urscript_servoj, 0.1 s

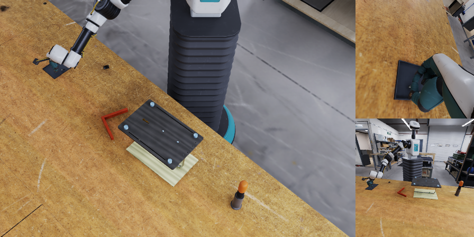R joints -15 55 50 37 -76 131, 60 -747 29, 2 -2 -100, -91 -42 -1, 0, tips 17 39 106, 19 52 108, 7 44 69, -10 41 62, -21 40 55. Torso joints 436. Base. Camera 1559 -275 1703, -58 7 -81, 5 100 5
servoj([-0.2570, 0.9561, 0.8711, 0.6532, -1.3319, 2.2871])
rq_move(255)
set_thumb([0.017, 0.039, 0.106])
set_index([0.019, 0.052, 0.108])
set_middle([0.007, 0.044, 0.069])
set_ring([-0.010, 0.041, 0.062])
set_little([-0.021, 0.040, 0.055])
set_torso([0.436])
set_base([0.000, 0.000, 0.0000])

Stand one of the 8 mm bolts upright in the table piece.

servoj([-0.1569, 0.9416, 0.8365, 0.5064, -1.2681, 2.2446])
set_thumb([0.018, 0.041, 0.105])
set_index([0.019, 0.051, 0.107])
set_middle([0.007, 0.043, 0.069])
set_ring([-0.010, 0.040, 0.062])
set_little([-0.021, 0.040, 0.056])
set_base([0.000, 0.000, -0.0001])
